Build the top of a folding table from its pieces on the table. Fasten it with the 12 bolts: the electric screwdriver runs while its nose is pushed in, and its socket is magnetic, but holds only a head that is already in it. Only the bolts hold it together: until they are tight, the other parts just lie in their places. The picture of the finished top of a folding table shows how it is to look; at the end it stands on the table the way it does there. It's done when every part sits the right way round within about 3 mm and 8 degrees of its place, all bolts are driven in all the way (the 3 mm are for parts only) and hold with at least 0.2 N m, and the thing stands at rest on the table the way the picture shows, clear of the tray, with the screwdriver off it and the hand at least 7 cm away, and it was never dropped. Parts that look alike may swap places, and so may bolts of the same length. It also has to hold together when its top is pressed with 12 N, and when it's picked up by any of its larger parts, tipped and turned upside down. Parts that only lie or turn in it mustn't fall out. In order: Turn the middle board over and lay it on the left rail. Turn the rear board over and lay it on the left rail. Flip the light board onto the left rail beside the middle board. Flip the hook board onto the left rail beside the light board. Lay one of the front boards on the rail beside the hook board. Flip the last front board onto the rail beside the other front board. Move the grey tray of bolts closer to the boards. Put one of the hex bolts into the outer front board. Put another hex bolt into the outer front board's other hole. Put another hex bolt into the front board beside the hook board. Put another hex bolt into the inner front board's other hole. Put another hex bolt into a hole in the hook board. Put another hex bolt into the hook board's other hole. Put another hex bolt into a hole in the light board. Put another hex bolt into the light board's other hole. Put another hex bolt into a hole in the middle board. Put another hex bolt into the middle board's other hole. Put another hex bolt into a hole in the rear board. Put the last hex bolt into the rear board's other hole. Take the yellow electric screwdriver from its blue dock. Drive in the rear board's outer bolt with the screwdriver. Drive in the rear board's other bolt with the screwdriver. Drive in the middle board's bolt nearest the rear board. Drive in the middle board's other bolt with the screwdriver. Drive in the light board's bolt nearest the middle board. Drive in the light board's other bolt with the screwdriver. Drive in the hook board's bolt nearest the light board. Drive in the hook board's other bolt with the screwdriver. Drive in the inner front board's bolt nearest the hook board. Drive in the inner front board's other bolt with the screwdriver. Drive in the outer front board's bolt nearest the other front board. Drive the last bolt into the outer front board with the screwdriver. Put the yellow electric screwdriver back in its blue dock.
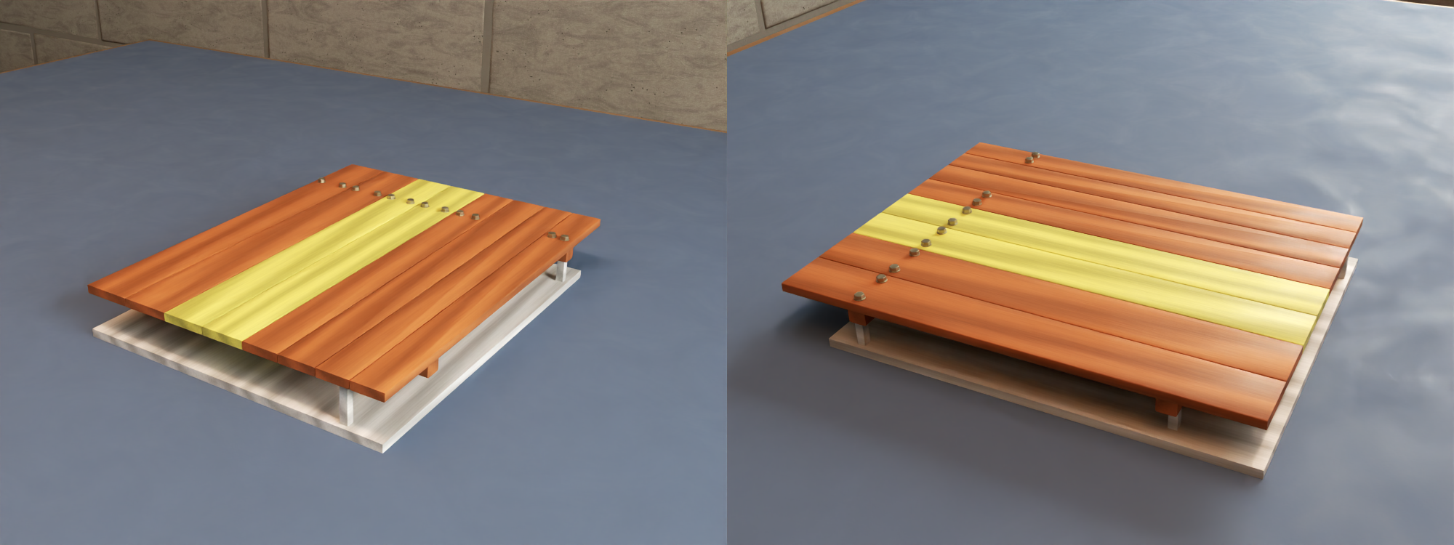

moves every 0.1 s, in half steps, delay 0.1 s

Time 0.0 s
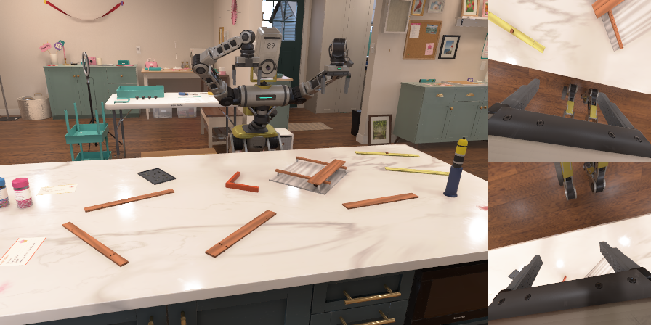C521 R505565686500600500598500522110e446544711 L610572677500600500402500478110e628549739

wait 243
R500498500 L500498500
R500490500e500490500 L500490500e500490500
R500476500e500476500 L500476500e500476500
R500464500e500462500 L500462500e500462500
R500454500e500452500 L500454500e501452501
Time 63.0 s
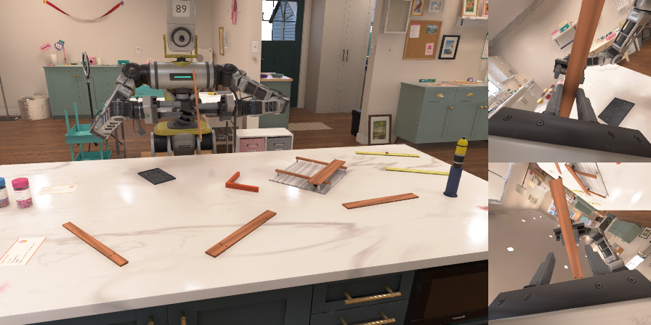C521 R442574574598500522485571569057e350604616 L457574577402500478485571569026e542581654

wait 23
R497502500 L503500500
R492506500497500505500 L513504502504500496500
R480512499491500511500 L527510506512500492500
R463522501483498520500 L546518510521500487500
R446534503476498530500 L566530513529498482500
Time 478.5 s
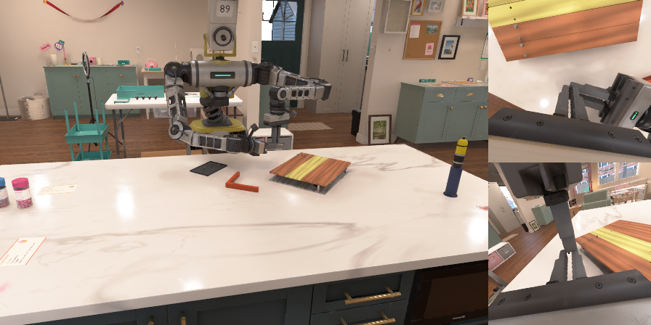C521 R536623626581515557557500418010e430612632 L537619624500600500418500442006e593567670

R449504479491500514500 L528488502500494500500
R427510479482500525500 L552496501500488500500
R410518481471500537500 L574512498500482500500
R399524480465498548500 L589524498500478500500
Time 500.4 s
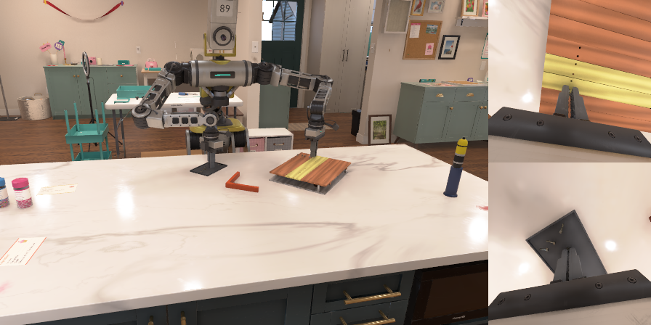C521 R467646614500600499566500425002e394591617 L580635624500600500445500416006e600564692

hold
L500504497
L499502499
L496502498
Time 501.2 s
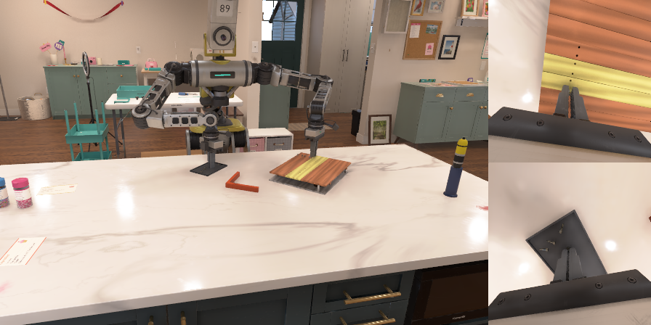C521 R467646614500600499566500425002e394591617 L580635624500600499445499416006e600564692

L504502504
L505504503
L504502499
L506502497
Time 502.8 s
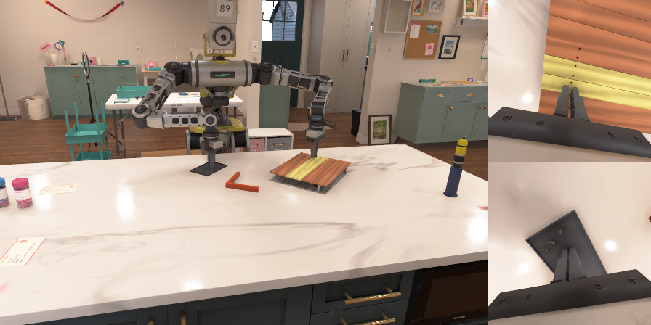C521 R467646614500600499566500425002e394591617 L581635623500600500445500416006e599565692

L500504500
L500504500
hold
L500502500
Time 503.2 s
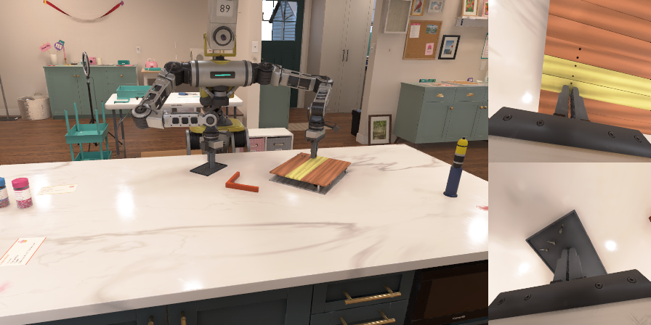C521 R467646614500600499566500425002e394591617 L581636623500600499445499416006e599565692

L500504500
L500504500
L500504500
hold
L500506500
L500504500
hold
hold
L500502500
hold
hold
L500500500
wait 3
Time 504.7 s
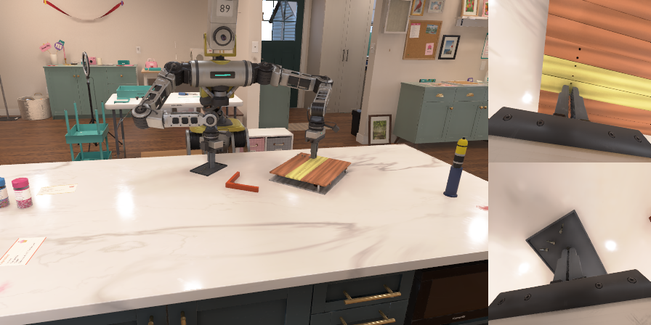C521 R467646614500600499566500425002e394591617 L581636623500600500445500416006e599565691

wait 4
R500492500
R500480500 L500498500500500500514
R500460500 L500498500500500500509
R500444503
R504436502503500497500
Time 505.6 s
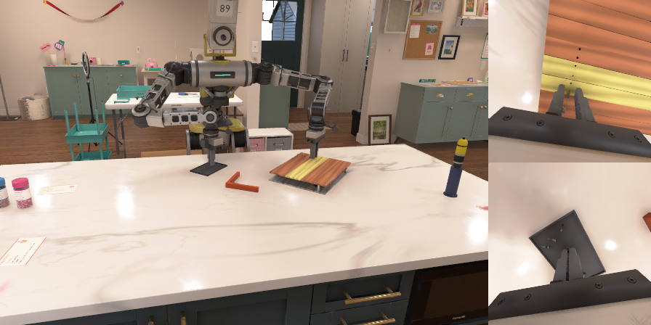C521 R467642614500600499566499425002e394590616 L581636623500600500445500416020e599565691

R514436501505500493500
R541450504515502481500
R572468511526504466500
R597482518534504454500
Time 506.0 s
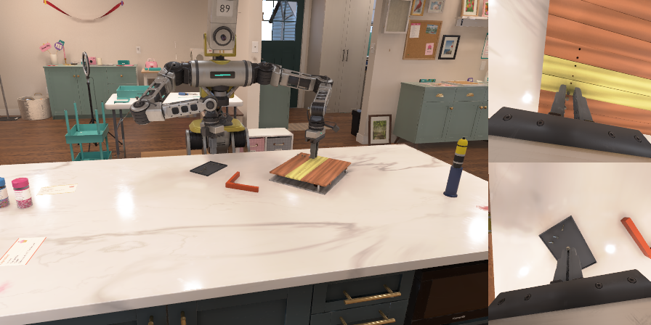C521 R471629614507600504565499424002e395586614 L581636623500600500445500416015e599565691

R614488522540504446500
R618492521543504443500 L500490500
R617492519544506441500 L499480499
R615490518544506441500 L485466498500504500500
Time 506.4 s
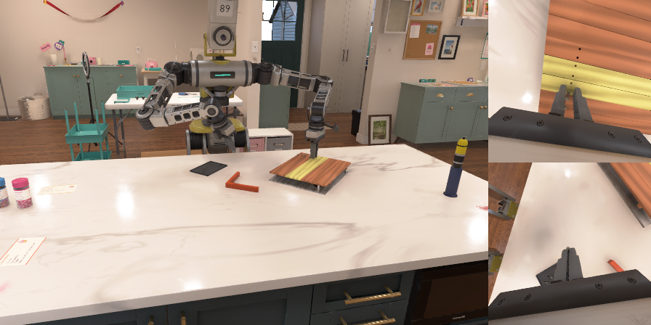C521 R497626619547581534562497421002e403597618 L581635623500600500445499416015e600564692

R613488515544504441500 L467460500500508500500
R609488510544504444500 L446458500500514500500
R604488511543504446500 L425460497500520500500
R594492515535504455500 L412462498500522500500
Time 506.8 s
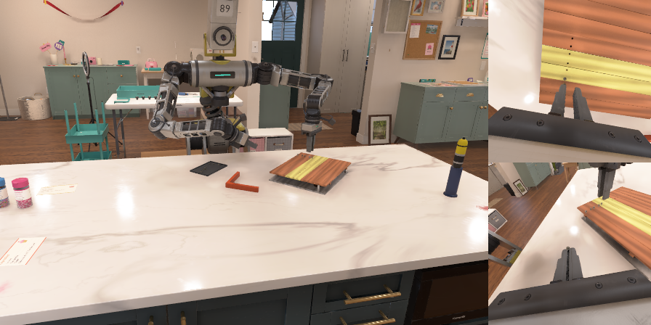C521 R520623621575540553558499419002e418608627 L572626623500600499439499421015e599564689

R581496521526502469500 L406462501500522500500
R557500521514500482500 L405462502503524500500
R533504516 L408462502503524500500
R515504508 L416470500500520500500
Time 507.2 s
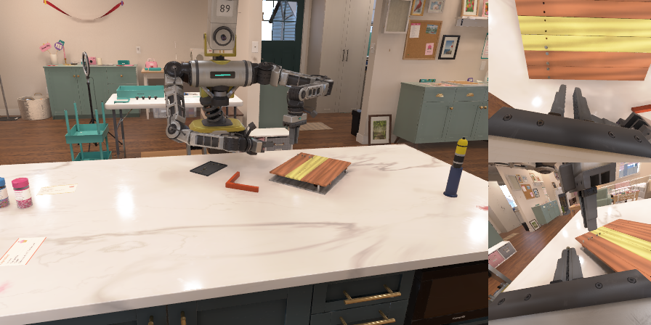C521 R535622625581515557557500418002e430611632 L552618623500600500426500433015e596565678

L427480496500518500500
L449492497501512501500
L475502499501506501500
L492504500
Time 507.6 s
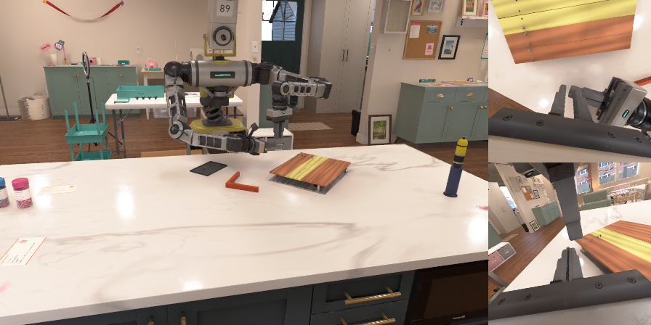C521 R536622626581516557557500418002e430611632 L539614623500600500419500441015e593566670

L497502500500502500500
hold
hold
hold
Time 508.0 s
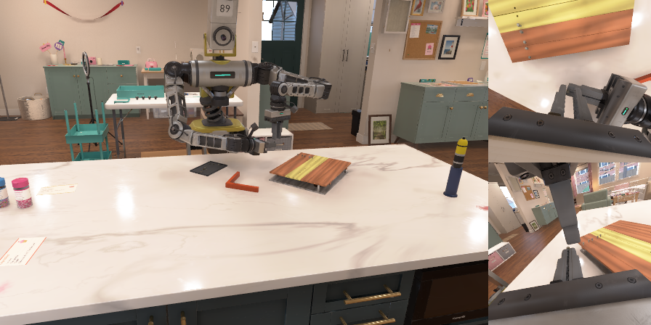C521 R536622626581516557557500418002e430611632 L538615623500600500418500443015e592567669

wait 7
L499502501
L497508503
L497514505
L497518505
L497520505
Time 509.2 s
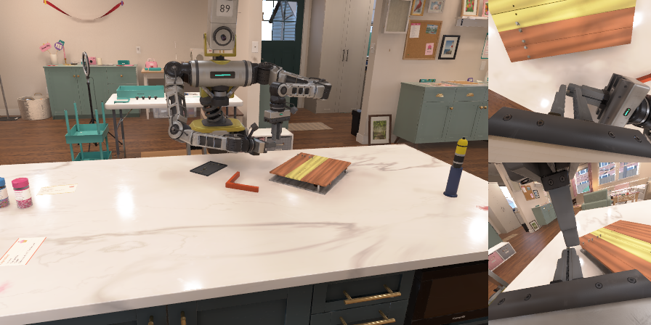C521 R536622626581516557557500418002e430611632 L537616624500600500418500443015e592567670

L497516503e501498501
L500510500
hold
hold
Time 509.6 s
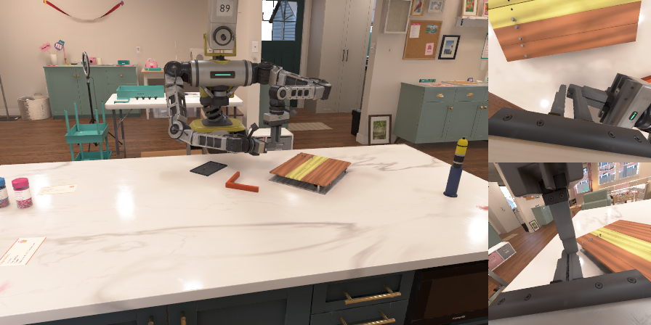C521 R536623626581516557557500418002e430611632 L537619624500600500418500443015e593567670

L501502501500500500495
hold
hold
R500498500
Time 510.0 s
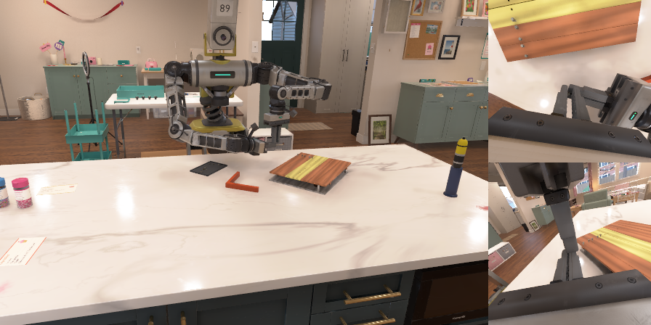C521 R536622626581516557557500418002e430611632 L537619624500600500418500443010e593567670

L500504500500500500490
hold
hold
hold
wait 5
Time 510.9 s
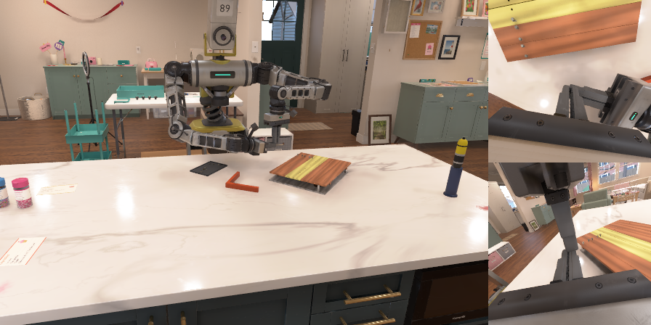C521 R536622626581516557557500418002e430611632 L537619624500600500418500443005e593567670

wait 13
R500498500501500499515
R500498500501500499508
hold
hold
R497498500 L500500500
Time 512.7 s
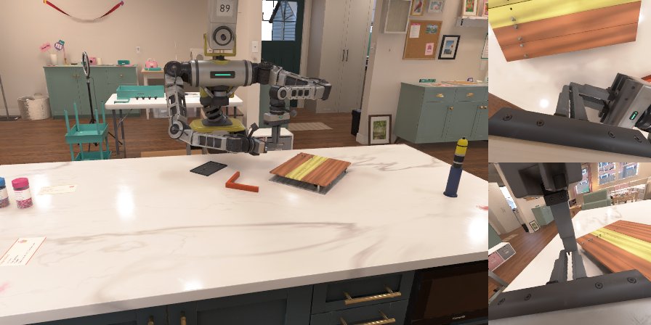C521 R536622626581516557557500418010e430611632 L537619624499600500418499443005e593567670

R490498495 L501496499
R475500487497500503500 L507490499501498499500
R454504479488500508500e462502491 L521488500500494500500
R436510477479498513500 L540492499500492500500
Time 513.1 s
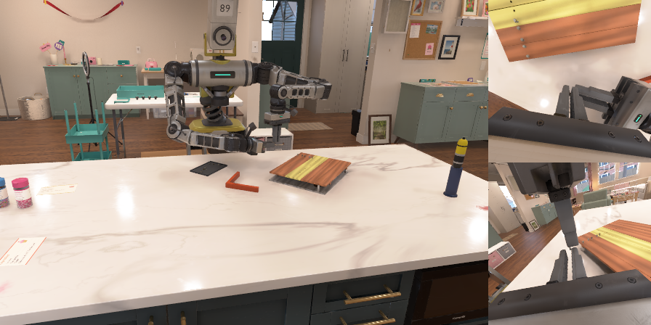C521 R533622624581518556557499418010e428611632 L538618624500600500419500442005e593567670

R421518477466496522500 L562506498500488500500
R409522477456492529500 L580518496500482500500
R402526478451490533500 L588524496500480500500
R399524480453488534500 L592524495499480499500
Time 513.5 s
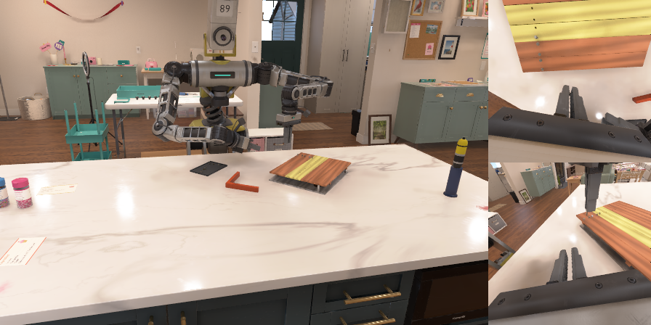C521 R515626619573546551561488422010e414608627 L552620624499600500425500433005e597565679

R398522479454486536500 L592526495499480499500
R398522476454482539500 L590526495500480500500
R396522477454480539500 L587526495500480500500
R396522477455480540500 L581528492499482499500
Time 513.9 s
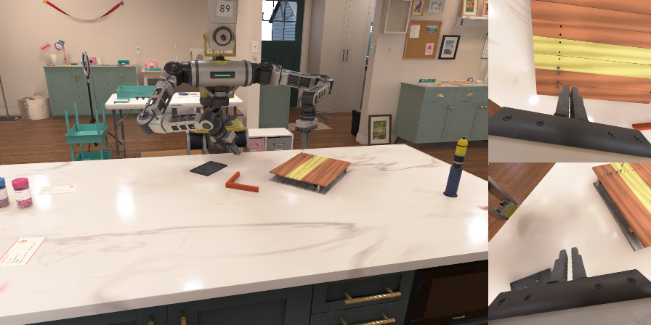C521 R493630615551579535574481435010e399598621 L572626622499600500436500423005e599564688

R395520479460480542500 L568528495499484499500
R396518477462478542500 L551528497500488500500
R399518478464478541500 L528520499
R412522480470480538500 L510512499499498499500
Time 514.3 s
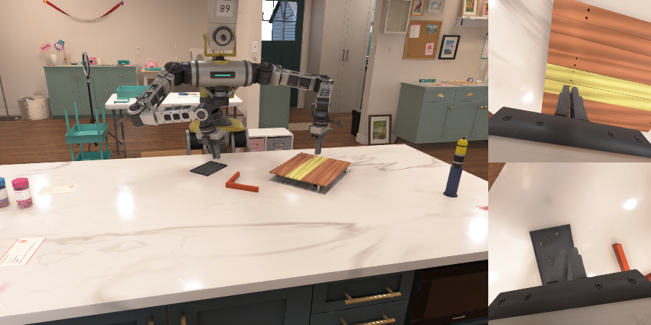C521 R468635609517598510589490455010e388588618 L586632621499600500445499417005e599564691

R436528485479484530500
R461530492486490520500 L500502500
R483526499
R496518501
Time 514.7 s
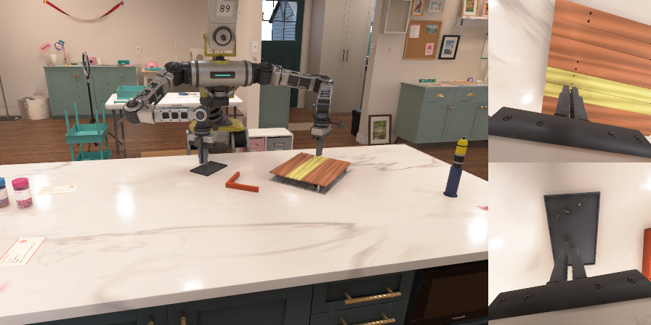C521 R458641608500600500593499462010e386587618 L586633621500600499445499416005e599565691

R501510501500500500500
hold
hold
hold
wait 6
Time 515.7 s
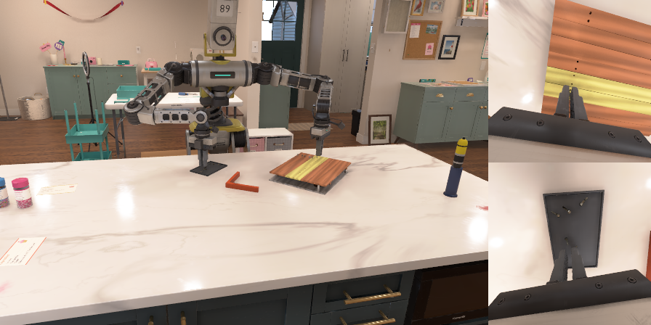C521 R458642608500600500593499462010e387587618 L586632621500600499445499416005e599565691

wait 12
R500500500500500500505
R501500504 L499500499
R504502510500500500496 L496500498
R508506517 L495500497
R509510522 L495500497
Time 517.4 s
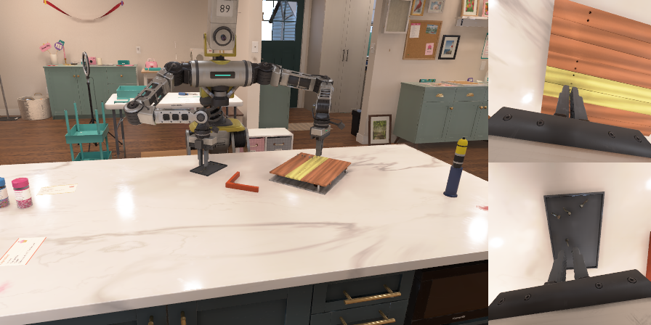C521 R459642609500600500593499462011e387588619 L585633621500600499445499416005e599565691

R506510516 L497502497
R504510507
R501510501 L500504500
R500512500 L500506500
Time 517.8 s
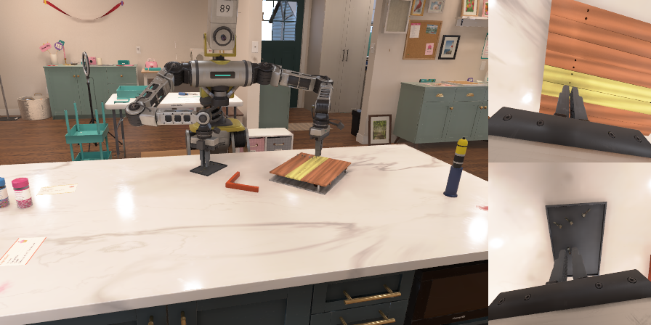C521 R460644612500600500593499462011e388589619 L585633620500600499445499416005e599565690

R500510500 L500506500
R500506500 L501504501
L501504501
R500502500 L500506500
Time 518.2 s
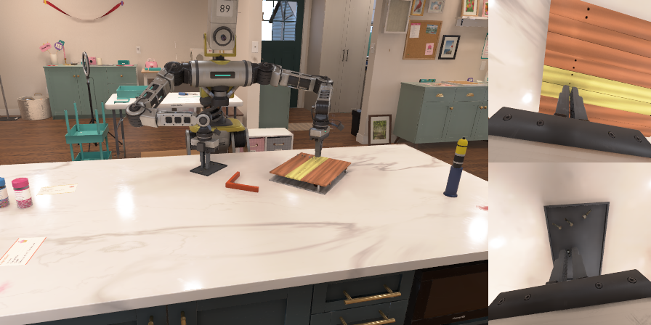C521 R460646612500600500593500462011e388590619 L585634620500600499445499416005e599565690

L500506500
hold
hold
R500500500500500500503
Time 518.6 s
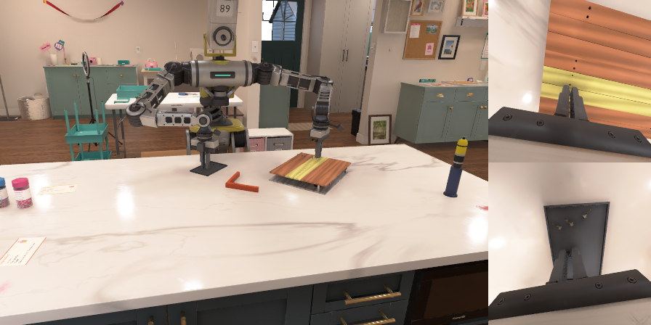C521 R460647612500600500593500462011e388590619 L585635621500600499445499416005e599566690

R500500500500500500503
R500500500500500500488
hold
hold
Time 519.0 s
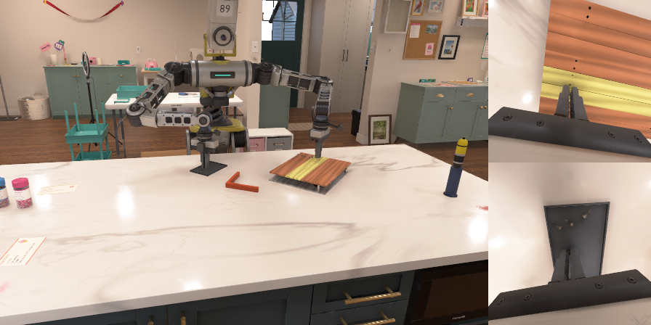C521 R460647612500600500593500462006e388590619 L585635621500600499445499416005e599566690

R499496499
R499492499
R500492500
hold
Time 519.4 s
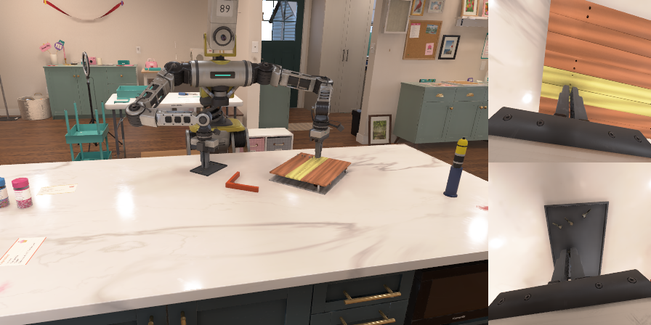C521 R460645612500600500593499462006e388589619 L585635621500600499445499416005e599566690

R505500509
R512500516
R511500515
R504500507
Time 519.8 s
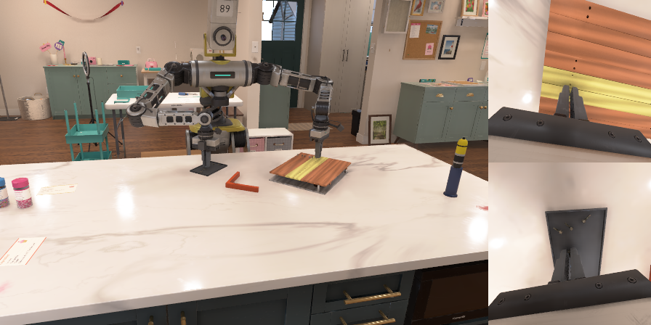C521 R462645614500600500593500462006e389590619 L585635621500600499445499416005e599566690

R499504501
R499506499500500500514
R501506499500500500504
hold
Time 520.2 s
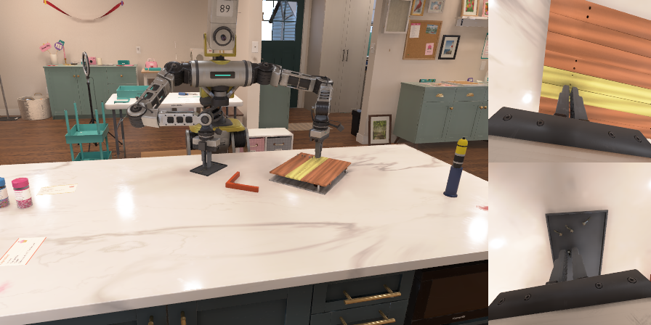C521 R462646614500600500593500462020e389590619 L585635621500600499445499416005e599566690

R499500499
R496498493
R496498490
R496498490
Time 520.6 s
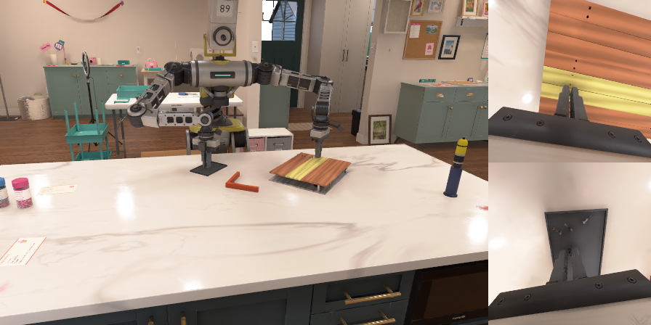C521 R461646613500600500593499462010e389590619 L585635621500600499445499416005e599566690

R497500494
R499502499
R500504500
hold
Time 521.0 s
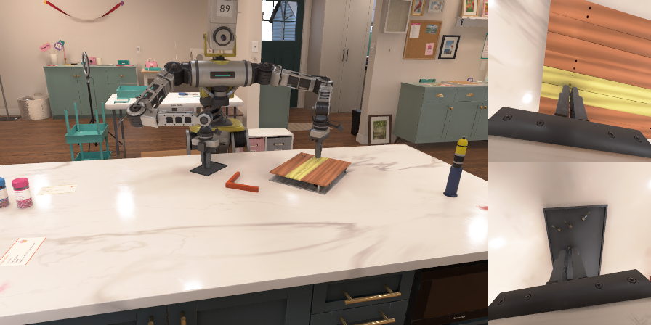C521 R461646612500600500593499462010e389590619 L585635621500600499445499416005e599566690

hold
R500500500500500500497
hold
R500500500500500500495
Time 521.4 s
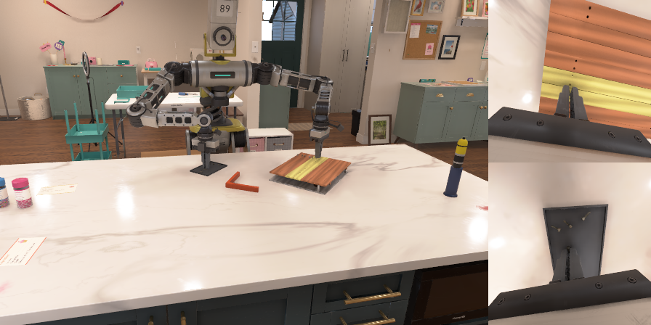C521 R461646612500600500593500462004e389590619 L585635621500600499445499416005e599566690

hold
hold
hold
hold
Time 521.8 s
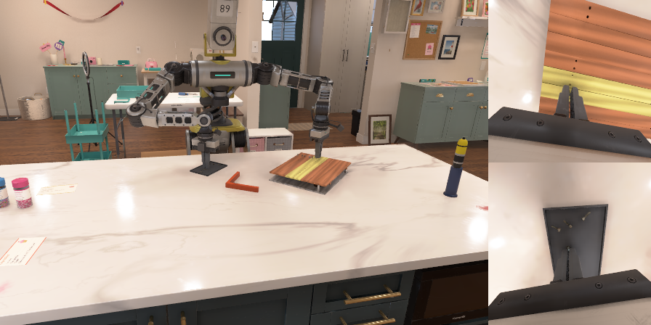C521 R461646612500600500593500462002e389590619 L585635621500600499445499416005e599566690

hold
hold
hold
hold
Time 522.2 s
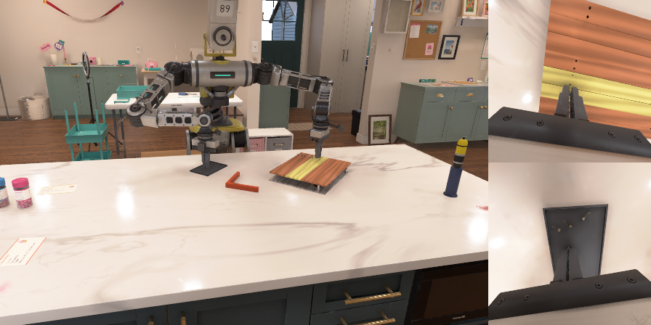C521 R461646612500600500593500462002e389590619 L585635621500600499445499416005e599566690

hold
hold
hold
hold
hold
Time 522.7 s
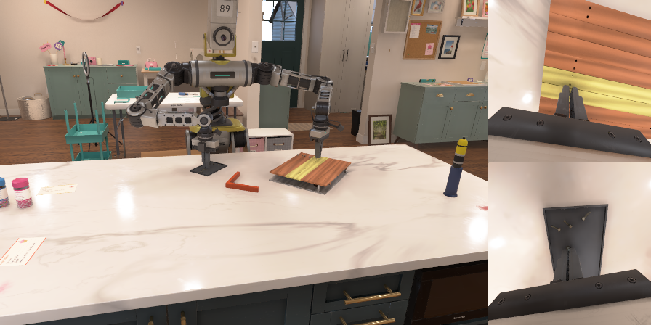C521 R461646612500600500593500462002e389590619 L585635621500600499445499416005e599566690

hold
hold
R500494500 L500502500
R500484500
R499468501 L499502501
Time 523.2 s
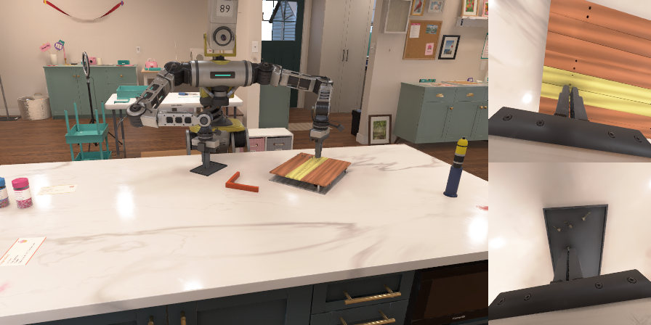C521 R461646612500600500593499462002e389590619 L585635621500600499445499416005e599566690

R499452501e500490494 L499502501
R501440501501500499500 L499502501501500501514
R510436502503502497500 L500502500501500501510
R525444504508506490500
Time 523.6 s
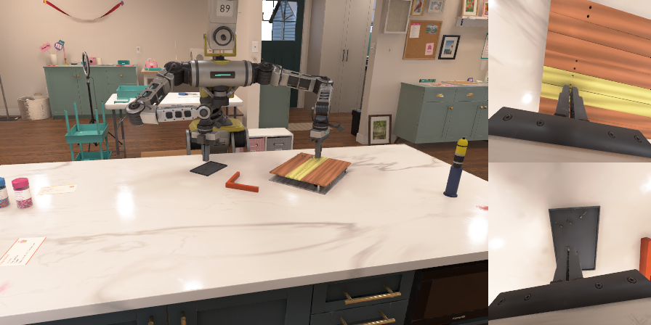C521 R461636613501600500593499462002e388587618 L585635621500600500445500416013e599566690

R552460510518510478500 L500500500
R577476514527516467500
R595488516536522459500
R608494519541524455500 L500492500
